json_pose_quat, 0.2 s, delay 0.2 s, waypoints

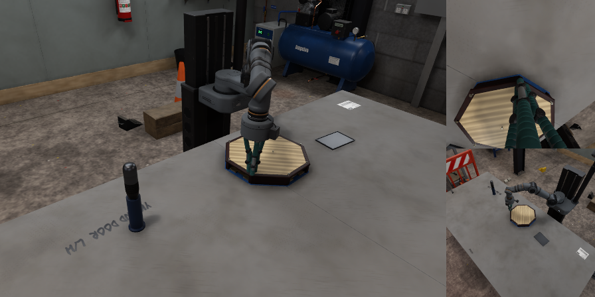R 551 -328 58, 0 -1 -100, -17 -99 1, 8. Base. Camera 1183 -1043 715, -63 58 -52, 66 75 4
{"arm": {"position": [0.551, -0.328, 0.058], "rotation": [0.003, 0.996, -0.085, -0.001], "gripper": 0.008}, "base": [0.000, 0.000, 0.000]}

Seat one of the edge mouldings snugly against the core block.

{"arm": {"position": [0.549, -0.328, 0.059], "rotation": [0.002, 0.997, -0.081, -0.002], "gripper": 0.009}}
